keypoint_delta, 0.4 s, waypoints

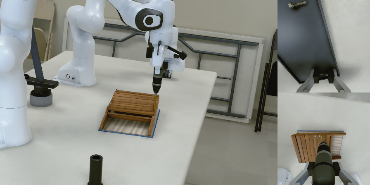R 118 506 1698, 0 100 0, -14 0 -99, 37. L 212 735 2372, 0 100 0, 91 0 -41, 18. Camera 751, 3 34 94, 100 -8 0

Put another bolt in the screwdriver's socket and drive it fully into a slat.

R500500500495500465505500535 L500499504497500503505500499
